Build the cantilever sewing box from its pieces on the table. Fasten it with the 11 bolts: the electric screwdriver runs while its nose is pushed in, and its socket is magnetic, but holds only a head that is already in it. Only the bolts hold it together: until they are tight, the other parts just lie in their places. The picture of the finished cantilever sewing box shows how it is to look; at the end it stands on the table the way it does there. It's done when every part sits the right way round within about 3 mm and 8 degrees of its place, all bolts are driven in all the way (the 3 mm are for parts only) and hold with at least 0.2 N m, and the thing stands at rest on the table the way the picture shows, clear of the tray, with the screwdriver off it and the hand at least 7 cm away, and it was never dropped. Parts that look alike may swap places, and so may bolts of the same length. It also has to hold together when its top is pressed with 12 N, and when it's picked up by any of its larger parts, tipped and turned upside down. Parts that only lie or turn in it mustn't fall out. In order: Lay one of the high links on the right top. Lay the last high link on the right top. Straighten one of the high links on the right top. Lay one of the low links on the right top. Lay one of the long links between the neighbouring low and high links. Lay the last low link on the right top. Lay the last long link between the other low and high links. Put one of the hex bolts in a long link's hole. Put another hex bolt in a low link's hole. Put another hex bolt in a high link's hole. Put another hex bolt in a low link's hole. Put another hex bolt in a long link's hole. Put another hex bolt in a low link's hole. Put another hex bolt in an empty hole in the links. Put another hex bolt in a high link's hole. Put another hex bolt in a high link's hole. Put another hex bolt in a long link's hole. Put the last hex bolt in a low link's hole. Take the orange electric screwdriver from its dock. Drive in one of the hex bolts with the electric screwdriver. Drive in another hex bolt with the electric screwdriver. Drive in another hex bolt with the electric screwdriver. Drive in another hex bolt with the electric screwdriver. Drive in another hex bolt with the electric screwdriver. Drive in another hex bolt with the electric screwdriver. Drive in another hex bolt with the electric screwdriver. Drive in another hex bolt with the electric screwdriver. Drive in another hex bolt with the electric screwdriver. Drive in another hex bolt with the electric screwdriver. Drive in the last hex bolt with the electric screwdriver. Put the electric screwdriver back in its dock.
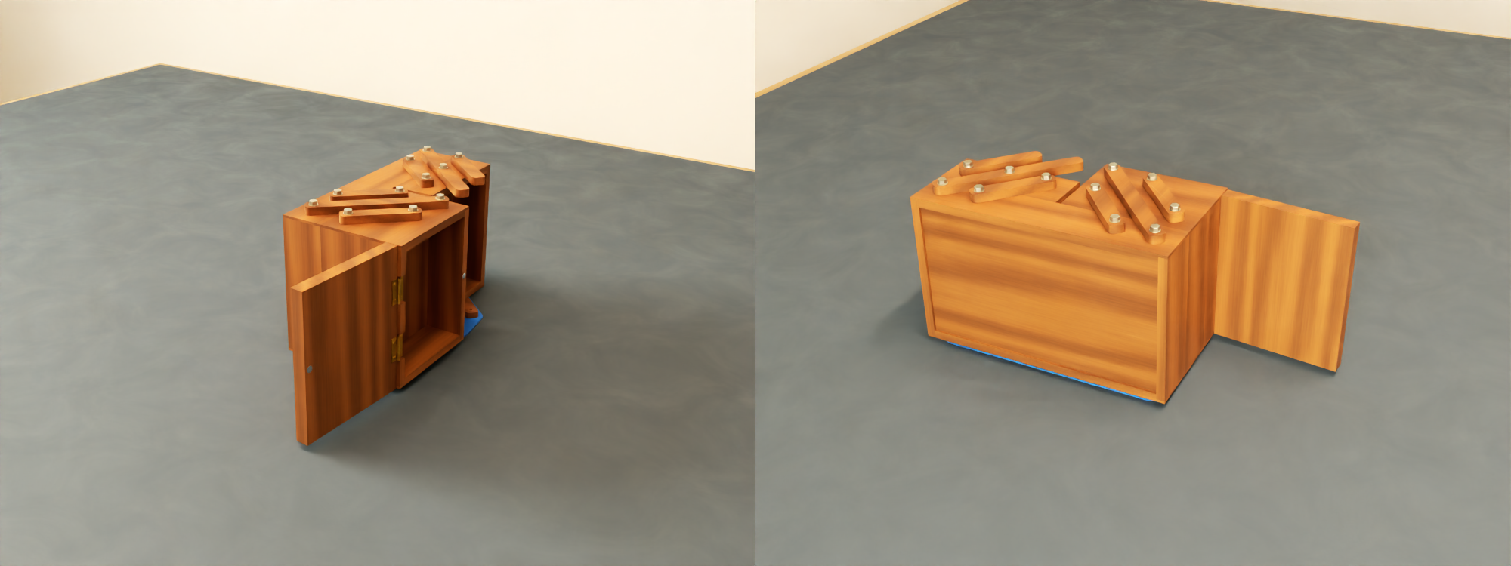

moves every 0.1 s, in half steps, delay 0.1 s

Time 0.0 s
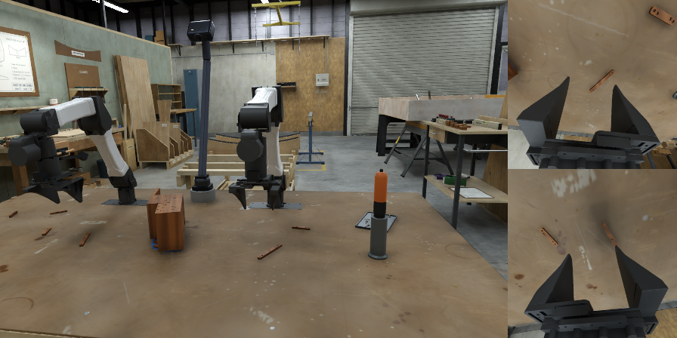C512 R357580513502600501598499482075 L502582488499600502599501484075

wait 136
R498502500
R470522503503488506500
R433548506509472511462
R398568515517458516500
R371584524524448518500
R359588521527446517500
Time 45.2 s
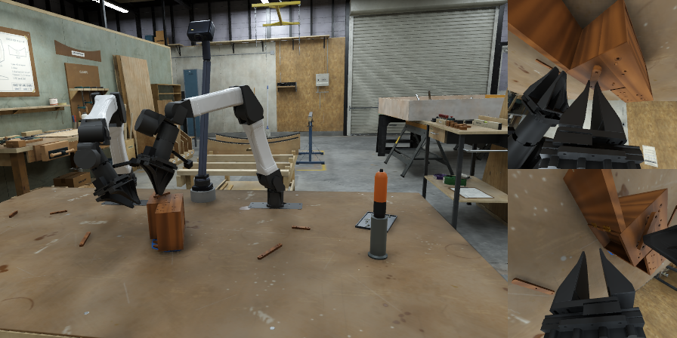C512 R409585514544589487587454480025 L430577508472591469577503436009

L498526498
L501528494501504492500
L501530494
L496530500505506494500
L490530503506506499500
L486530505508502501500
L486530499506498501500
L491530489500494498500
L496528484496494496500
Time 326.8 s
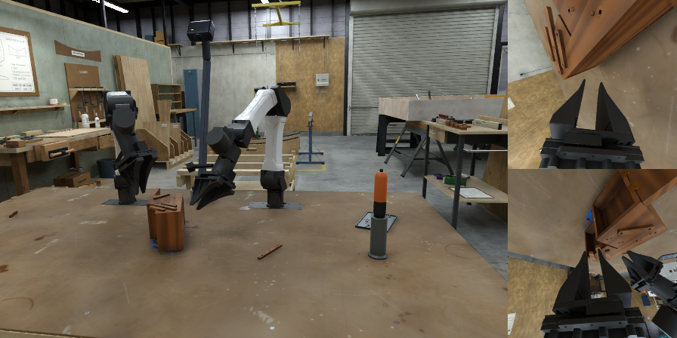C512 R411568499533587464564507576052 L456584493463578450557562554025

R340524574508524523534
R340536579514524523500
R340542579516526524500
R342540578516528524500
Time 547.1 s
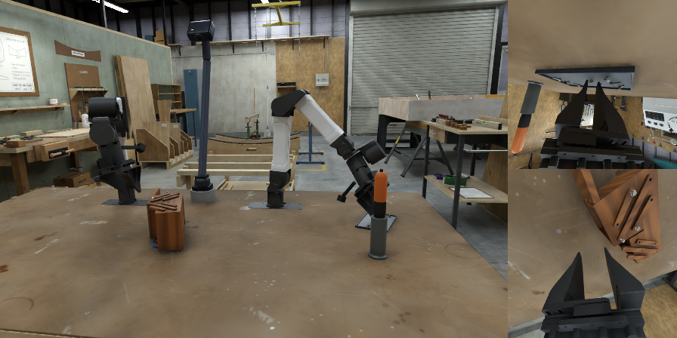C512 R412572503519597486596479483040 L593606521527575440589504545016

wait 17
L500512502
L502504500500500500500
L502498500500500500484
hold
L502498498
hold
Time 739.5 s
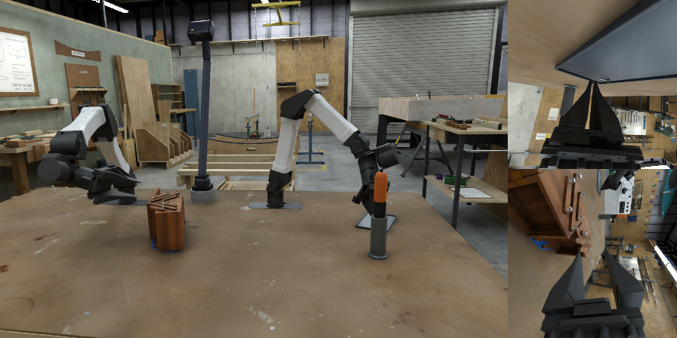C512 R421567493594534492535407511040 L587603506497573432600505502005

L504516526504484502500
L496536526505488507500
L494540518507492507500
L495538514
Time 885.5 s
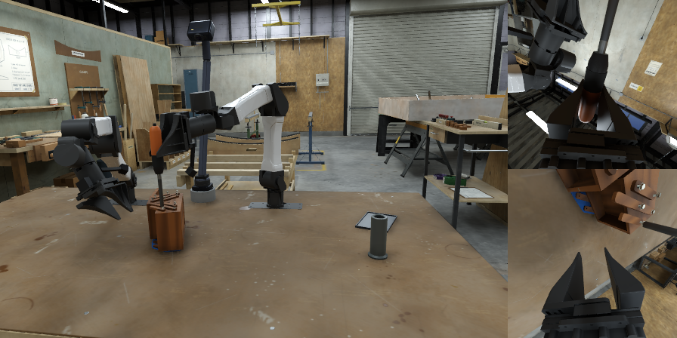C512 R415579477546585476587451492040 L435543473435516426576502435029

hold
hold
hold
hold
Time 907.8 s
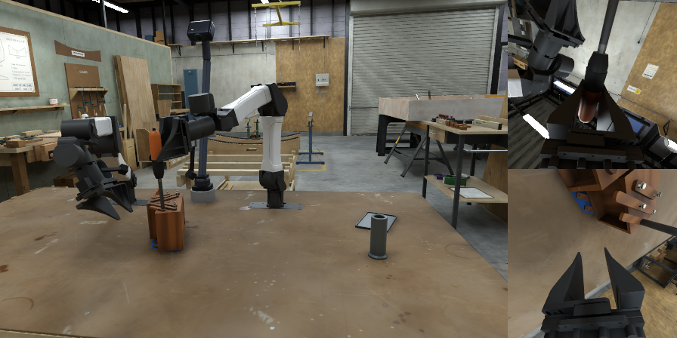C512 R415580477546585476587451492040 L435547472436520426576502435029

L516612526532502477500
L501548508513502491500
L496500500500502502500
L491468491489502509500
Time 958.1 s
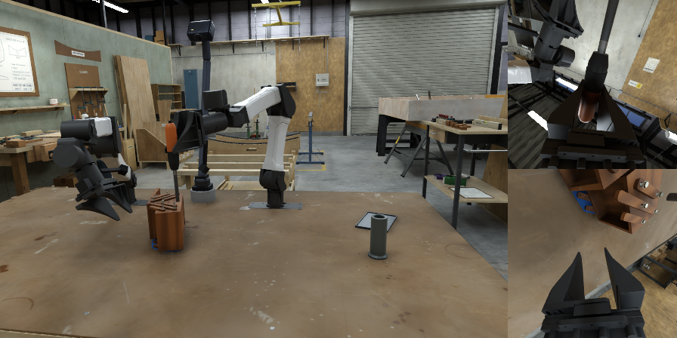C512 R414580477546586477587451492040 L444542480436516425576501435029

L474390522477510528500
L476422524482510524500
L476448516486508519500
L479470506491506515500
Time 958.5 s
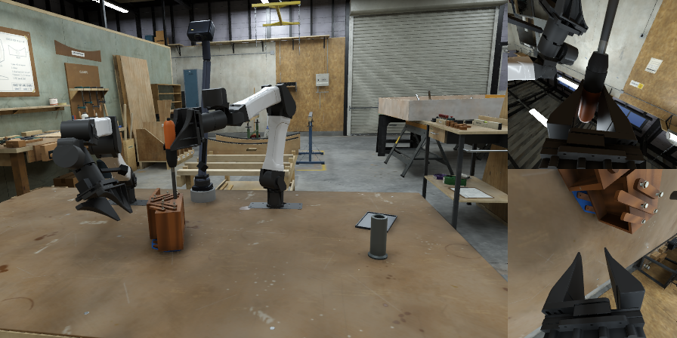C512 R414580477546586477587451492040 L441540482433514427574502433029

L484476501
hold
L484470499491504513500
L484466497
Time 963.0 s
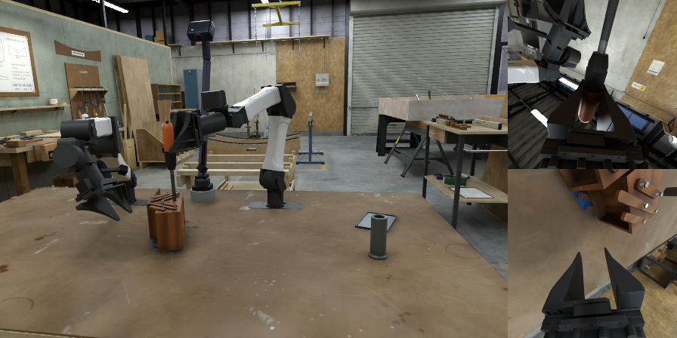C512 R414580477546586477587451492040 L441542482433515427574501432029

hold
L500424498479500514500
L498440496483500512500
L499448494485500511500
L499450494
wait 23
L496450496487500513500
L493456493489502513500
L491460493491502513500
L491464491491500511500
L493468489491500509500
L495474487489498505500
L497480486490498501500
L499484484490496499500
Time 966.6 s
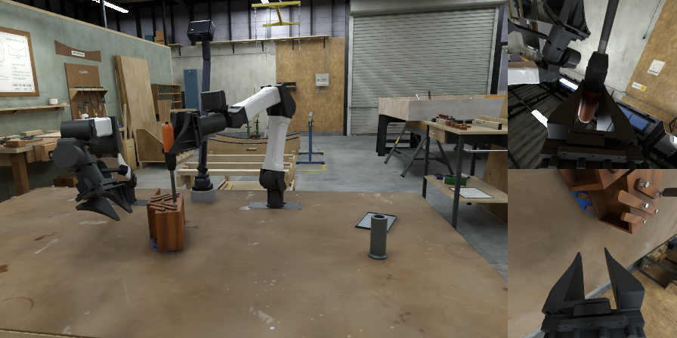C512 R414580477546586477587451492040 L441543482433516427574501433029

L499488486492498499500
L491488493497500506500
L484490499503502510500
L484490501503504512500
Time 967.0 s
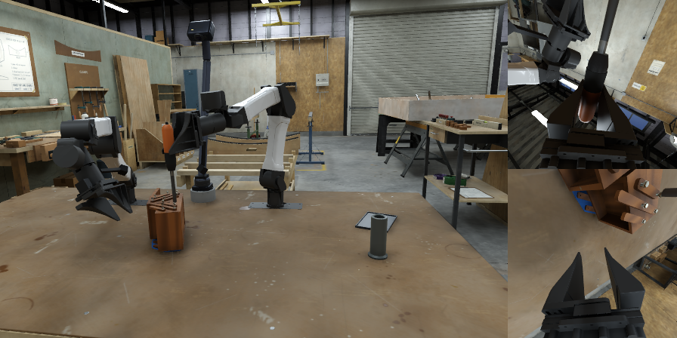C512 R414580477546586477587451492040 L441543482433516427574501432029

L488490497501502508500
L497490488494498501500
L501490484488496495500
L504490482
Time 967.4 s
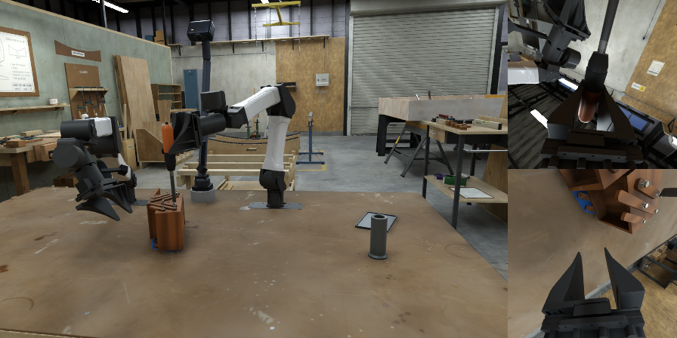C512 R414580477546586477587451492040 L441543482433516427574501433029

L499490486492498497500
L493490493499500506500
L486492499503502510500
L486492499505502511500
L488492497501502508500
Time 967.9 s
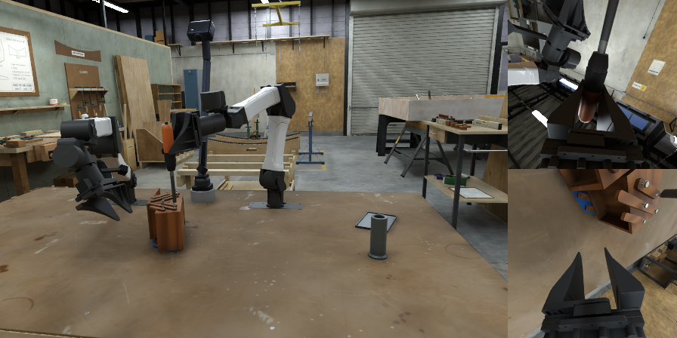C512 R414580477546586477587451492040 L441543482433516427574501432029

L497492488496498502500
L501492484490496495500
L504492482
L499494486492498497500
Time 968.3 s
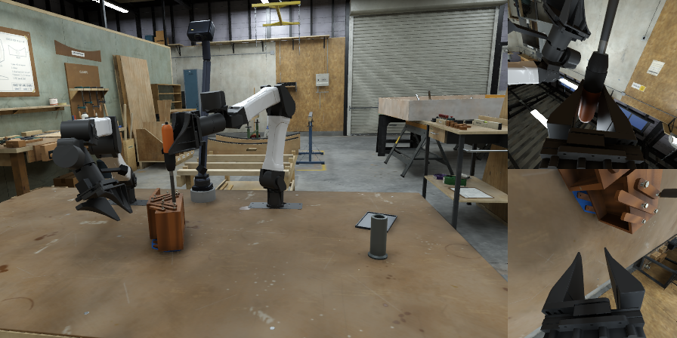C512 R414580477546586477587451492040 L441543481433516427574501433029

L493494493500500504500
L486494499505502511500
hold
L488494497503502508500
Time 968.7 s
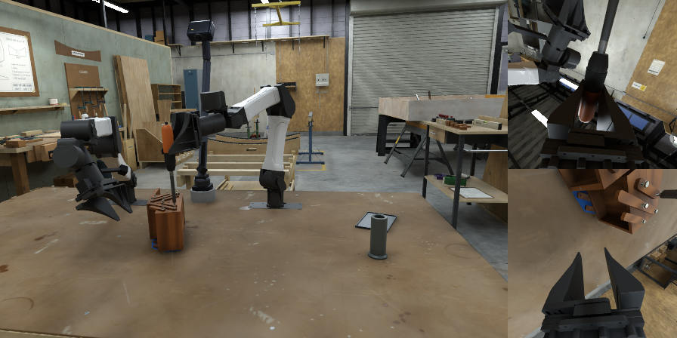C512 R414580477546586477587451492040 L441543481433516427574501432029

L497494490496498500500
L501494484490496495500
hold
L501494486492498495500
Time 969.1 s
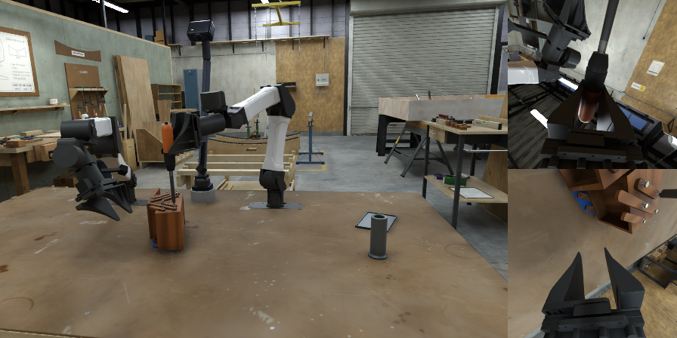C512 R414580477546586477587451492040 L441543481433516427574501433029

hold
hold
hold
hold
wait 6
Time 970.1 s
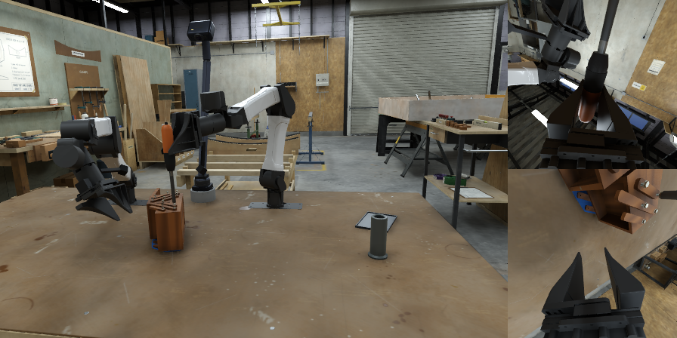C512 R414580477546586477587451492040 L441543481434516427574500433029

hold
hold
hold
hold
hold
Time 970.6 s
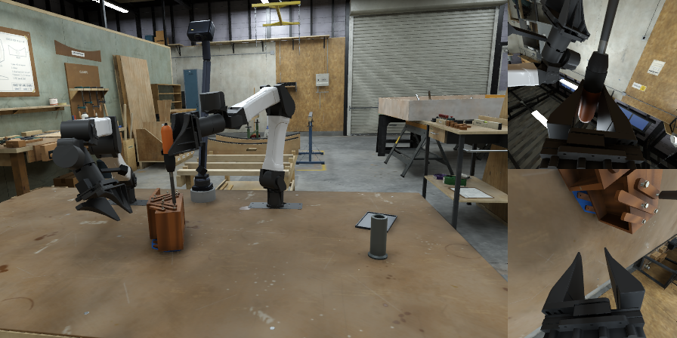C512 R414580477546586477587451492040 L441544481434516427574500433029

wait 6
L501490488492498497500
L497490494498500504500
L490490501503502510500
L488492503505502511500
L488490501
L494492495500500504500
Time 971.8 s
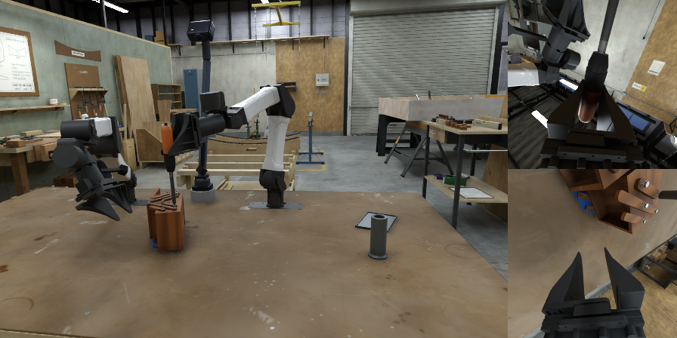C512 R414580477546586477587451492040 L441544481433516427574501432029

L503492488492496497500
L503492486
hold
hold
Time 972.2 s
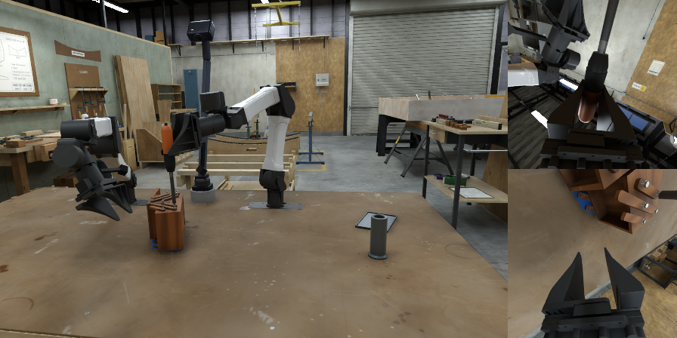C512 R414580477546586477587451492040 L441544481434516427574500433029

hold
hold
hold
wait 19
L503504492496498498500
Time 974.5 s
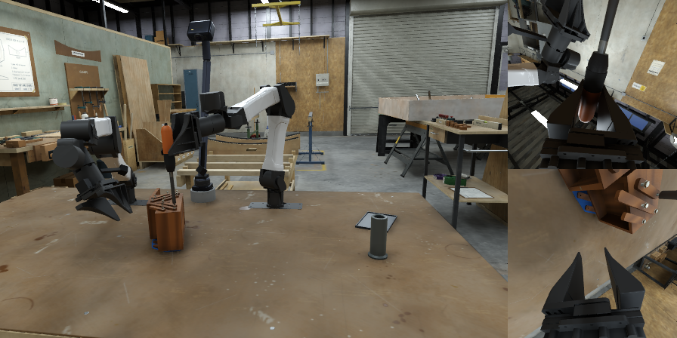C512 R414580477546586477587451492040 L441544481434516427574500433029

L504534498507498491500
L507570507520500484500
L514610517530500475500
L522646526541500468500
L529676537552498461500
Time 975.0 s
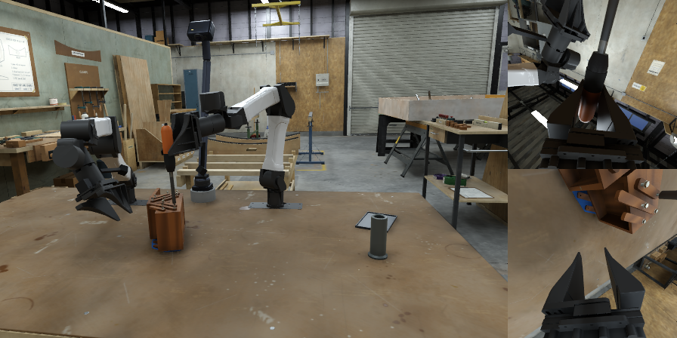C512 R414580477546586477587451492040 L441544481433517427574500432029

L536696544556498455500
L538696546558498455500
hold
hold
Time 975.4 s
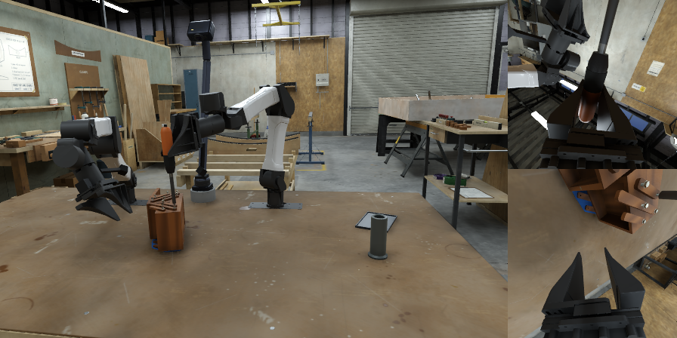C512 R414580477546586477587451492040 L441546481434518427574499432029

hold
hold
hold
L538688546
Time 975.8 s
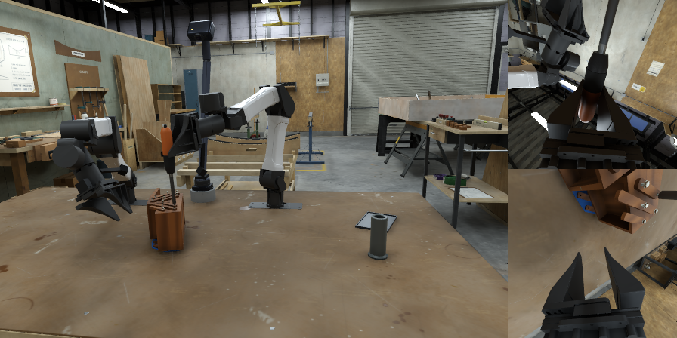C512 R414580477546586477587451492040 L441546481434519427574499432029

hold
hold
hold
hold
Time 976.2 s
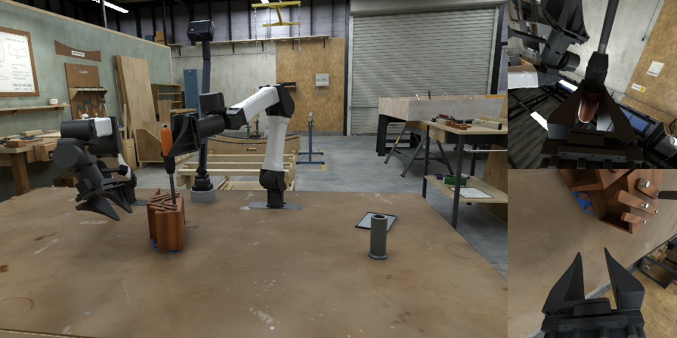C512 R414580477546586477587451492040 L441546481434519427574499432029

hold
hold
L540688544
hold
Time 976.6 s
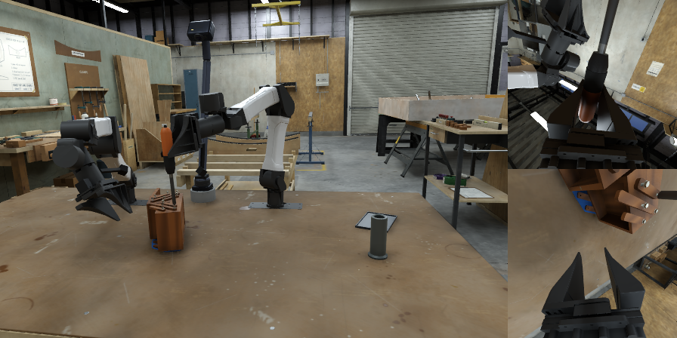C512 R414580477546586477587451492040 L441546481434519427574499433029

hold
hold
L538688546
hold
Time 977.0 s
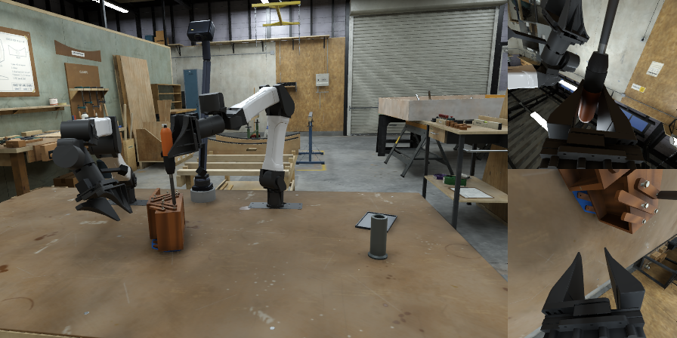C512 R414580477546586477587451492040 L441546481434519427574500433029

hold
L538688546
hold
hold
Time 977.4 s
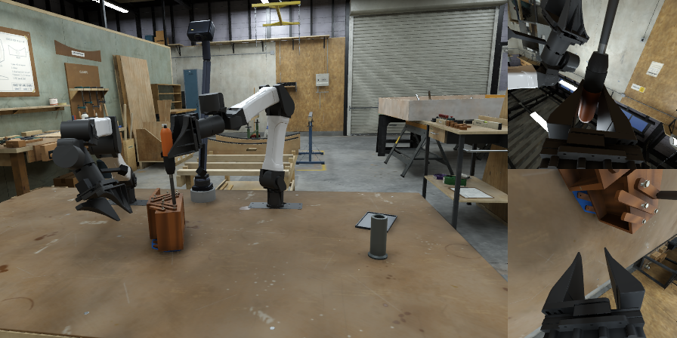C512 R414580477546586477587451492040 L441546481434519427574500433029

hold
hold
hold
L538688546
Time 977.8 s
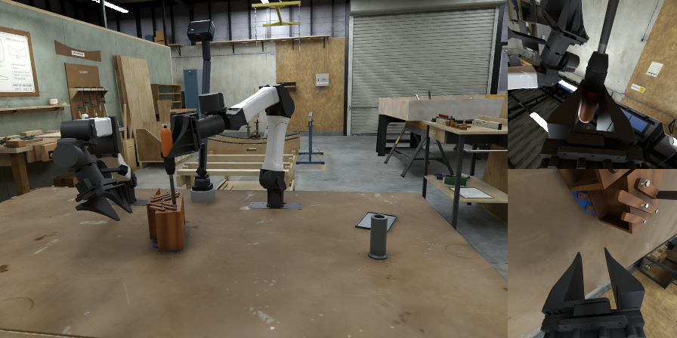C512 R414580477546586477587451492040 L441546481434519427574500433029

L538688546556500457500
hold
hold
hold
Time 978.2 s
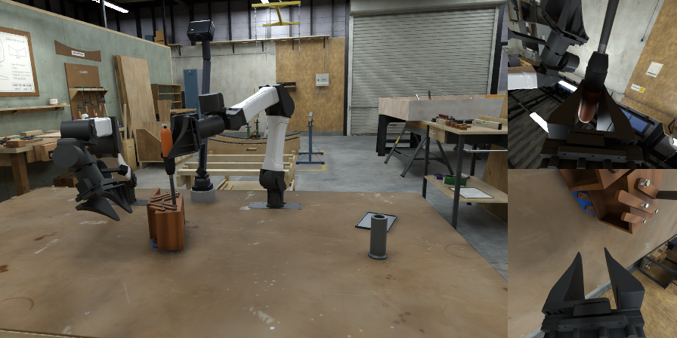C512 R414580477546586477587451492040 L441547481434519427574500433029

hold
hold
hold
L538688548
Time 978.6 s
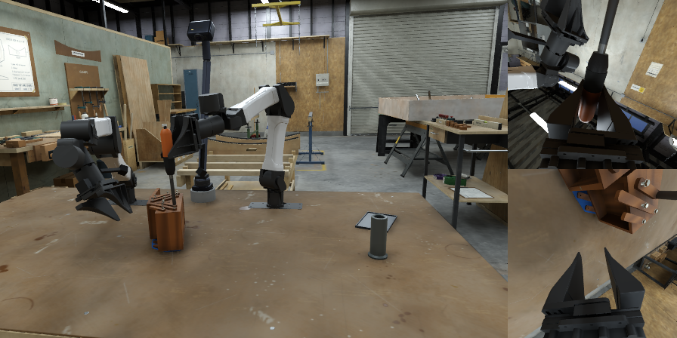C512 R414580477546586477587451492040 L441547481434520427574500433029

hold
hold
hold
hold
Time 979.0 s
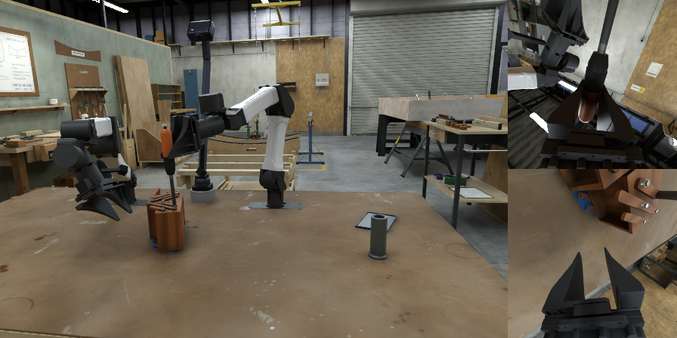C512 R414580477546586477587451492040 L441547480434520427574500433029

L538688548
hold
hold
hold
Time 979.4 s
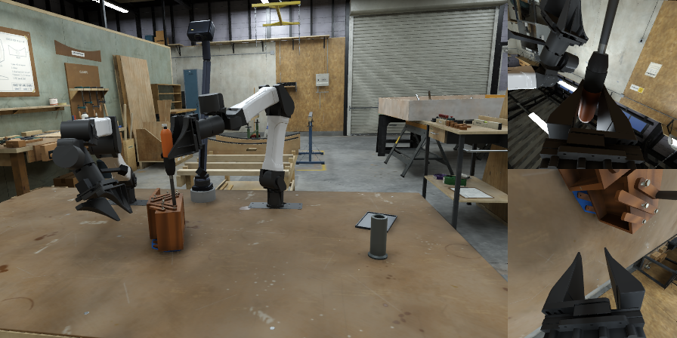C512 R414580477546586477587451492040 L441547480434519427574500433029

L532668543548502460500
L516608526530502475500
L503548510513502489500
L494498499498502500500
L491468491489502507500
L489466489489502507500
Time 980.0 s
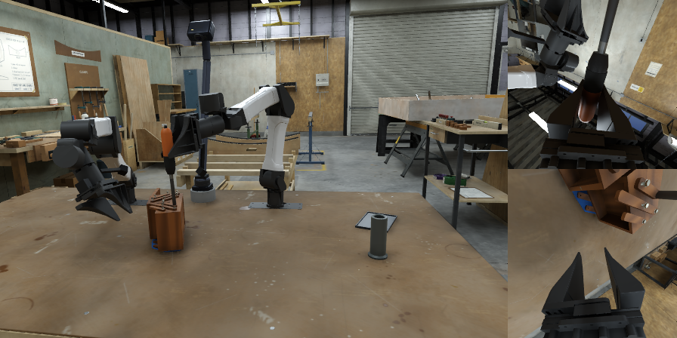C512 R414580477546586477587451492040 L441545481434518427574501433029

hold
hold
L489470491489502505500
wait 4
L493446493485500511500
L496400500478500522500
L500372502472500525500
L504366502468500523500
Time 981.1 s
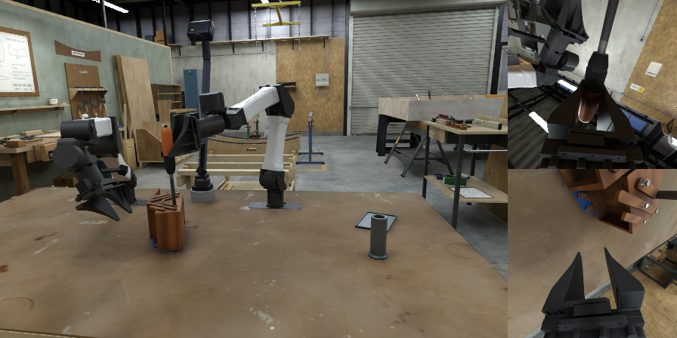C512 R414580477546586477587451492040 L441545481434517427574502433029

L504362504468500525500
L503360506469500527500
L501376506474500526500
L500406502478500518500
